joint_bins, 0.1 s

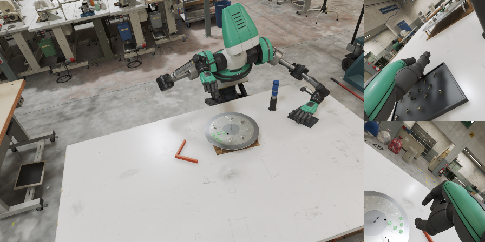R joints 76 80 -13 129 69 -81 42, 530 -300 268, 42 0 -91, 91 0 42, 18, tips 15 23 125, 15 70 125, 6 43 74, -10 40 66, -21 39 59. L joints 59 48 -29 88 101 -63 -53, 635 189 -12, 17 -35 -92, -39 84 -38, 0, tips 64 -95 80, 23 -80 105, 5 -83 111, -13 -79 106, -32 -69 91. Torso joints 83. Base. Camera 1565 -663 1064, -75 12 -66, 26 96 -13

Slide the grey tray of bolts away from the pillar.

128 128 128 128 128 128 128 48 128 128 128 128 128 128 128 128 128 128 128 128 128 128 128 124 132 131 130 131 127 126 0 128 128 128 128 128 128 128 128 128 128 128 128 128 128 128 128 128 128 128
